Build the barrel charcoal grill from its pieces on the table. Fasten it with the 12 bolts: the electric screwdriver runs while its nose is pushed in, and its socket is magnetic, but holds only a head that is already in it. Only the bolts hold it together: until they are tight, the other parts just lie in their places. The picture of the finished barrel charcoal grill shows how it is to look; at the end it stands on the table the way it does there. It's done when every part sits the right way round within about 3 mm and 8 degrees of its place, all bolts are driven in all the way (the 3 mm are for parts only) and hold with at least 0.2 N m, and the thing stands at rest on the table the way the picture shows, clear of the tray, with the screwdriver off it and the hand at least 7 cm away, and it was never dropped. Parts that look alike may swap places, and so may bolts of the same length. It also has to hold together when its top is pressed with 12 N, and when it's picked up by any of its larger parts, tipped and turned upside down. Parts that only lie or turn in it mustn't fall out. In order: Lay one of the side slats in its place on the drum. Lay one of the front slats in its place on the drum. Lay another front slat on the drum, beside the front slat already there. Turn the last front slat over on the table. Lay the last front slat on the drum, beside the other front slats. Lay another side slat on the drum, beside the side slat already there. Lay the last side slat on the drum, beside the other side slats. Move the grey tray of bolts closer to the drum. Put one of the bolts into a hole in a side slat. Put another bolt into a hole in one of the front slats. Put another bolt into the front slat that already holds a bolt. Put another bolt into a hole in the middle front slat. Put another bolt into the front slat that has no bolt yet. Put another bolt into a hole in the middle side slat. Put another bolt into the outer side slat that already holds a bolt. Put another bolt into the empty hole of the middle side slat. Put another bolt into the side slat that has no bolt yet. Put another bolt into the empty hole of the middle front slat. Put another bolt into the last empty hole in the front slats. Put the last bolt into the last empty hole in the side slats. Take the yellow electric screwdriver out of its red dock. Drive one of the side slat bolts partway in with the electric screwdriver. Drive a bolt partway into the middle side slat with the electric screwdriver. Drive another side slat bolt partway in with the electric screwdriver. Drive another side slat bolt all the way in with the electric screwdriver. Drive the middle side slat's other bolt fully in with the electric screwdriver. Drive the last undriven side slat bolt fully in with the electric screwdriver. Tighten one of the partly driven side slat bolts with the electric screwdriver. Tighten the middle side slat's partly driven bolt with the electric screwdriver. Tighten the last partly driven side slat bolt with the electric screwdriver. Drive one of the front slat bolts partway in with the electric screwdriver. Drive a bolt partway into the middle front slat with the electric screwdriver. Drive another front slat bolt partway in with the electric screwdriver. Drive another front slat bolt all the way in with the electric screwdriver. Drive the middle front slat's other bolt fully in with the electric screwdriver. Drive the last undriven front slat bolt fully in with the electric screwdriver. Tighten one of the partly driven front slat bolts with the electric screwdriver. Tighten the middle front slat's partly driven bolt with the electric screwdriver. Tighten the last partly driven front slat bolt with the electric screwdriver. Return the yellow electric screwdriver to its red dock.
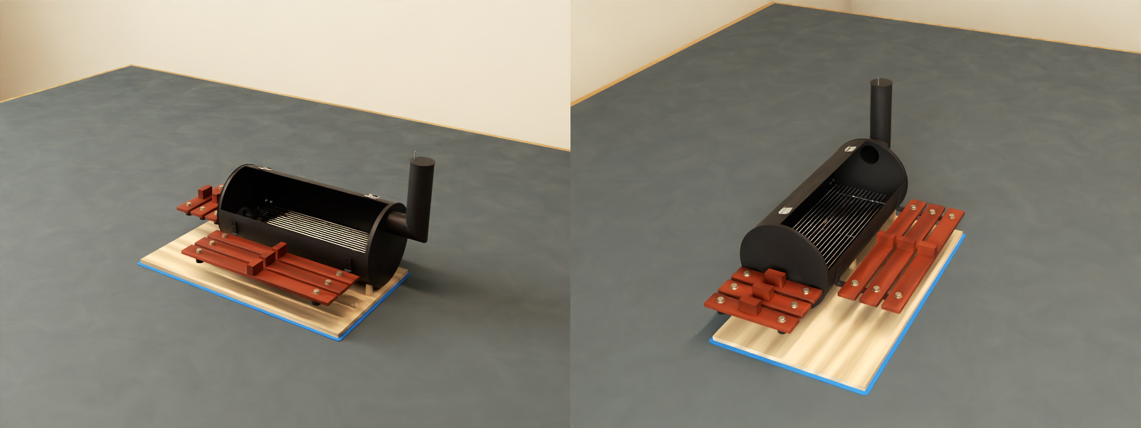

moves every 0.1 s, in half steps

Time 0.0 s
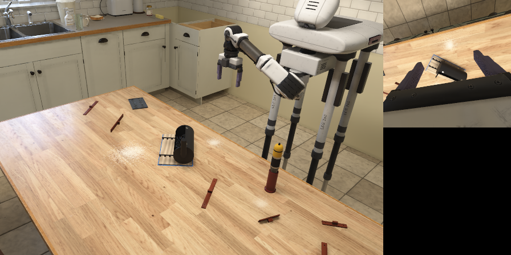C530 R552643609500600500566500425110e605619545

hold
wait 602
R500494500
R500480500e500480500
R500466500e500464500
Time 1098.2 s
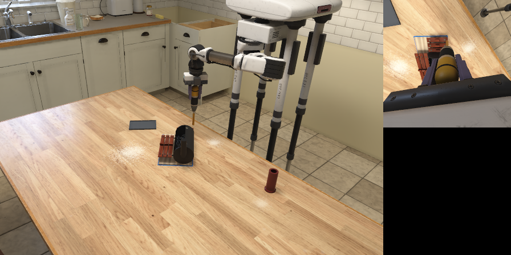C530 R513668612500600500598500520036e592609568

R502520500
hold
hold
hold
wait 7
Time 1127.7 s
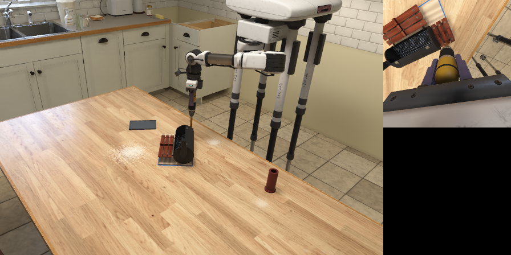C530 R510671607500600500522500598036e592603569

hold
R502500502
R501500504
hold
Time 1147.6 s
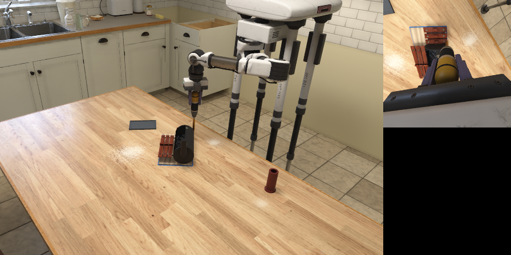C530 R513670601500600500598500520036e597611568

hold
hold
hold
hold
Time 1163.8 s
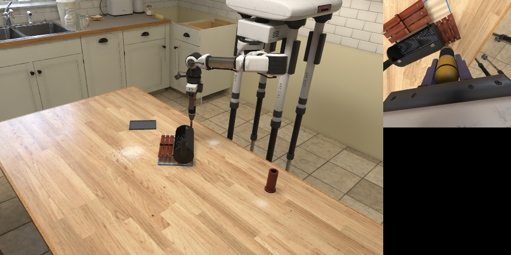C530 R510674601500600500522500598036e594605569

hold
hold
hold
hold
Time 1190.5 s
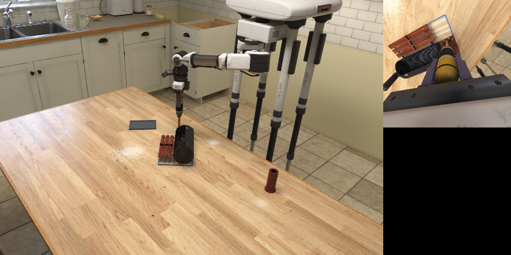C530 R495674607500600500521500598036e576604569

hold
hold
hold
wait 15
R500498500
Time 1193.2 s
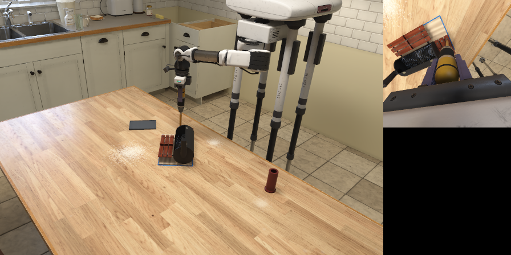C530 R497669612500600500522500598036e576602569

hold
R500500502
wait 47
R498498500
R496500499
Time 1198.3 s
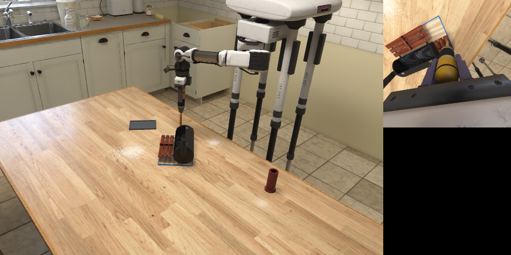C530 R497670613500600500522500598036e575602569

R492502499
R490502499
R492502499
R496502499
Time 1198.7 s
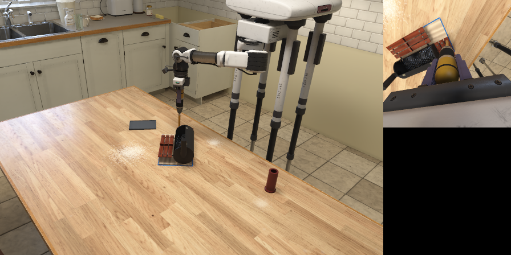C530 R495671612500600500522500598036e574602569

R500502500
R500502500
R500502500
R500502500
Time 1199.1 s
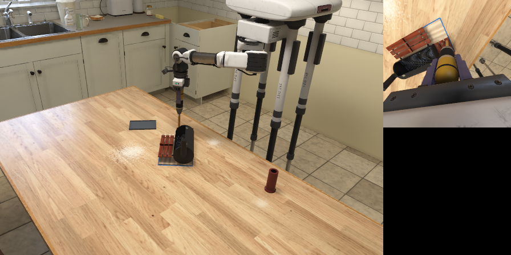C530 R495672612500600500522500598036e573603569

R500502502
R500504500
R500506500
hold
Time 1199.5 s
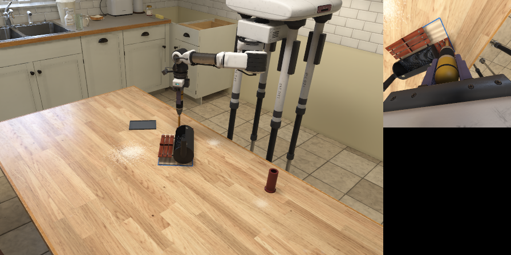C530 R495672612500600500522500598036e573603569

R500504500
hold
R500504498
R500504498
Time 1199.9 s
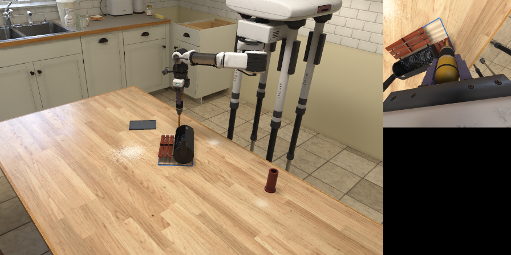C530 R495673612500600500522500598036e573603569

hold
R502504500
hold
R502504502
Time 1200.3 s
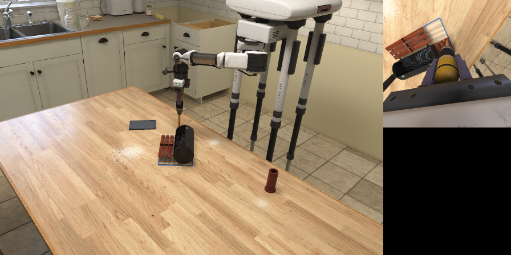C530 R495673612500600500522500598036e574603569

hold
R498504502
hold
R498506500
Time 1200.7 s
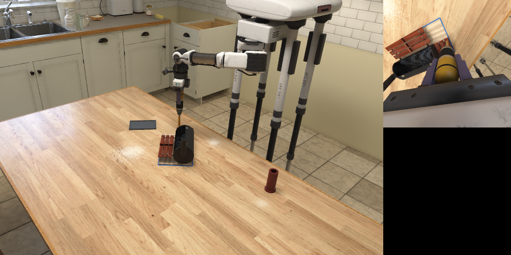C530 R495673613500600499522501598036e573603569

hold
R500504498
hold
hold
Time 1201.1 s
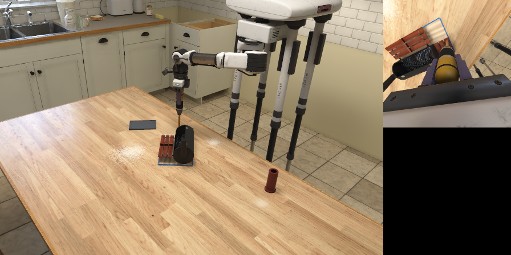C530 R495673612500600500522500598036e573603569

hold
R500506500
hold
hold
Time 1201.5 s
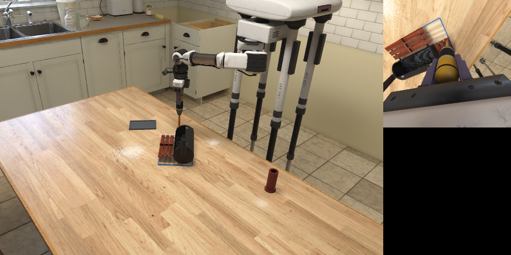C530 R495673612500600500522500598036e573604569

hold
hold
R500506500
hold
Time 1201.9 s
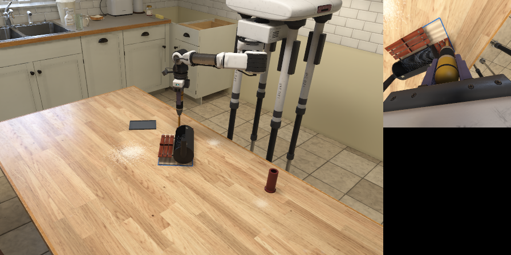C530 R495673612500600500522500598036e573604569

hold
R500506500
hold
R500506500
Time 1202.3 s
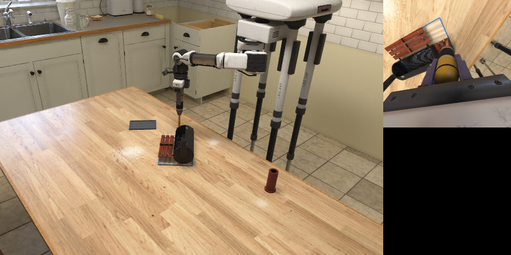C530 R495673612500600500522500598036e573604569

hold
hold
R500506500
hold
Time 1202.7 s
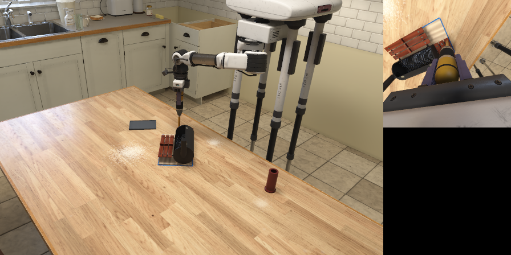C530 R495674612500600500521500598036e573604569

hold
hold
hold
hold
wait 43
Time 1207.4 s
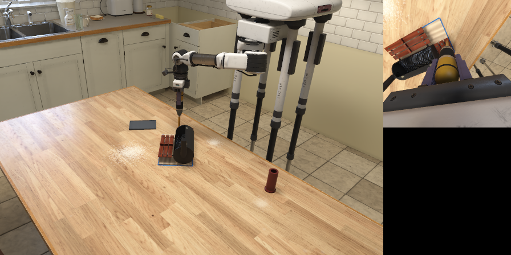C530 R495674612500600500522500598036e573604569

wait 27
R500504500
R500492500
R500480500
R500480500
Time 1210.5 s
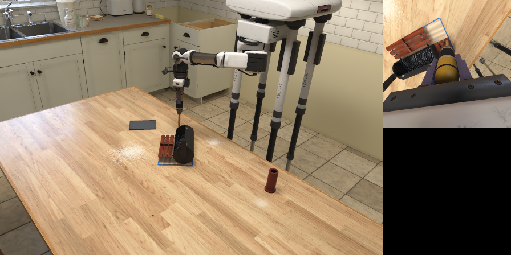C530 R495671612500600500522500598036e574603569

R500478500
R500472500
R501462496
R516440484500498500500
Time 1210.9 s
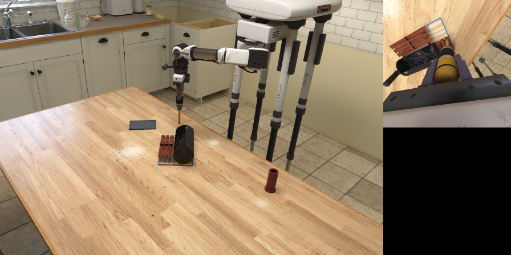C530 R495665612500600500522500598036e574600570

R532426467500496500500
R551434448500496500500
R563456434500496500500
R570474427500494500500
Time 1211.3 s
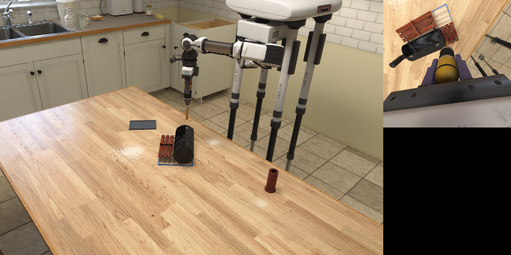C530 R505654602500600500519500598036e590596571

R572482425500494498500
R574484423500494498500
R574486423
R572490423498496500500
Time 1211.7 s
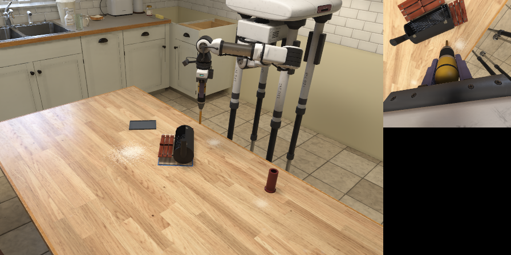C530 R522650584500600500515500599036e610599574

R570492423498494500500
R572494423500494500500
R574494423500496500500
R574496423500496498500
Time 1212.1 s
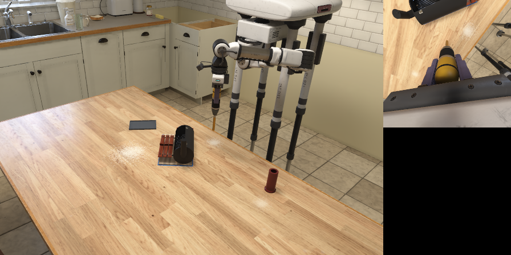C530 R538649568500600500511500599036e625603580

R574496423500496498500
R572496423500494500500
R572496421
R572496421498496500500
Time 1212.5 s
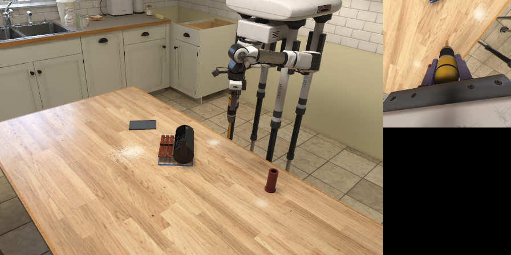C530 R554649551500600500508500600036e635606585

R572498423500494500500e528484526
R574498425500494498500
R576498425498496498500
R576500423498496500500
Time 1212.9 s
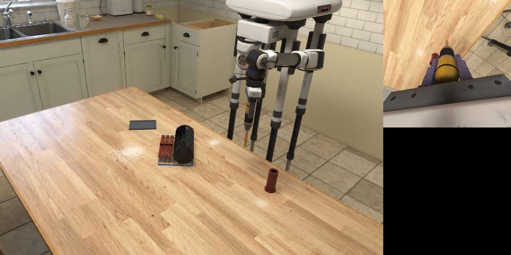C530 R570649535500600500504500600036e640605589

R574500423500494500500
R574500423500494500500
R572502423500494500500
R570506425498494498500
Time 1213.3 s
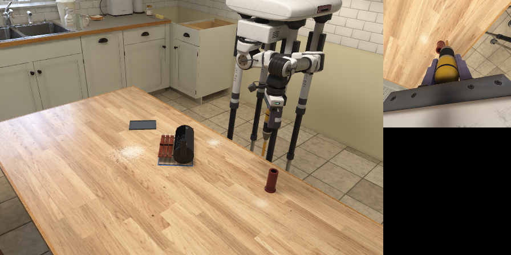C530 R586650518500600501500499600036e640607589

R563510430498494498500
R546518451
R526522472500498500500
R508514489
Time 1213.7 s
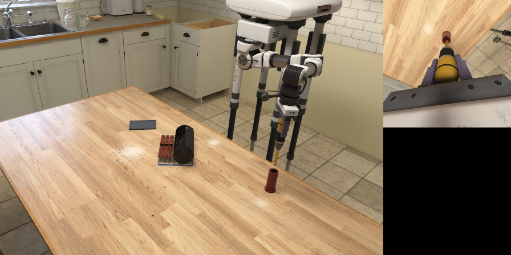C530 R595654509500600500497500600036e639609587

hold
R498498500498500500500
hold
hold
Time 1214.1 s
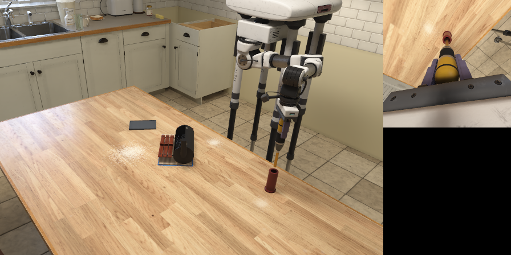C530 R594654509500600499497501600036e639610587

hold
R500496500
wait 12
R500506500
R500518500
R500536500
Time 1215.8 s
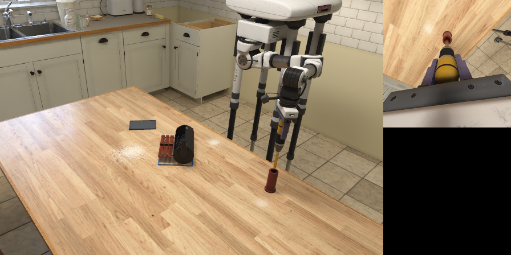C530 R595656509500600499497501600036e639611587

R498556500
R500570502
R502574502
R500566502
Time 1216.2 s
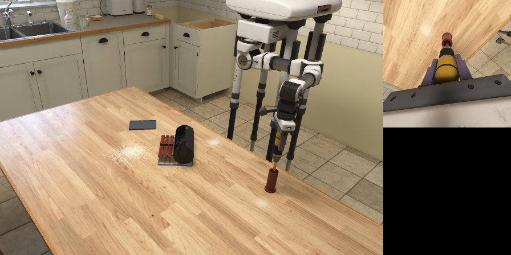C530 R595670509500600499497501600036e640618587

R500556500
R500540500
R500524500
R498512500
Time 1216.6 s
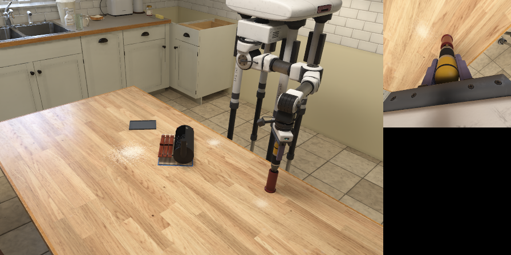C530 R595680509500600499497501600036e641622587

R498506500
hold
hold
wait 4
R500502500
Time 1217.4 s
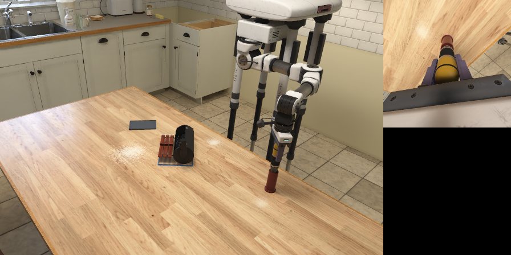C530 R594681509500600499497501600036e641623587

R500506500
R500508500
R500506500500500500520
R500504500
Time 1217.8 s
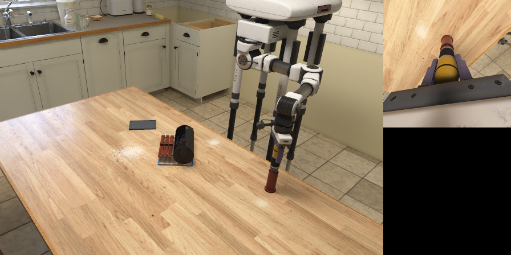C530 R594683509500600500497500600036e641624587

hold
hold
hold
hold
